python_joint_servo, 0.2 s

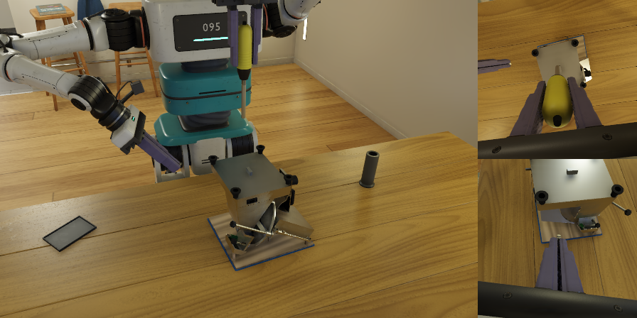R joints 85 75 -95 123 -70 50 -42, 393 -164 213, 12 64 -76, 98 -19 -1, 2. L joints 127 11 -89 79 -56 103 -107, 401 11 466, 1 0 -100, -1 100 0, 34. Torso joints 396. Base. Camera 1229 -258 753, -81 25 -53, 30 96 0
right.servo_j([1.487, 1.310, -1.653, 2.139, -1.219, 0.874, -0.732])
right.gripper.move(0.002)
left.servo_j([2.209, 0.197, -1.558, 1.384, -0.971, 1.801, -1.863])
left.gripper.move(0.034)
torso.move(0.396)
base.move(0.000, 0.000, 0.000)

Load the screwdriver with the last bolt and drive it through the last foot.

right.servo_j([1.454, 1.181, -1.628, 1.964, -0.873, 0.940, -1.162])
right.gripper.move(0.000)
left.servo_j([2.223, 0.191, -1.555, 1.362, -0.961, 1.816, -1.873])
left.gripper.move(0.024)
torso.move(0.388)
